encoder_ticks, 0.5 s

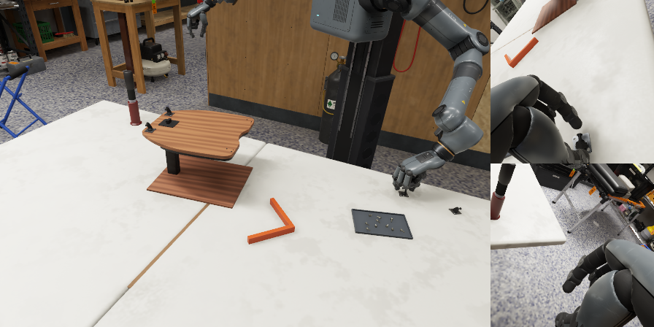R joints 30 124 -64 124 58 -22 65, 470 -504 1054, 0 -1 -100, 96 -27 0, 12, tips 17 26 123, 25 67 125, 6 44 75, -13 40 67. L joints -50 35 26 104 88 -51 -68, 189 530 786, 0 -1 -100, -93 36 0, 13, tips 17 -26 123, 25 -67 125, 6 -44 75, -13 -40 66. Torso joints 744. Base. Camera 1032 1060 1406, -40 -74 -54, -89 46 2
2393,3455,1318,3462,2712,1798,2788,12,17,26,123,25,67,125,6,44,75,-13,40,67,1474,2451,2348,3231,3054,1462,1280,13,17,-26,123,25,-67,125,6,-44,75,-13,-40,66,744,0,0,2048

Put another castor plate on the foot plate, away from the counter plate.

2393,3455,1318,3462,2712,1798,2787,13,17,26,123,26,66,125,6,44,74,-13,40,67,1475,2451,2347,3229,3054,1463,1278,6,17,-30,124,24,-61,125,6,-44,74,-13,-40,66,744,0,0,2048
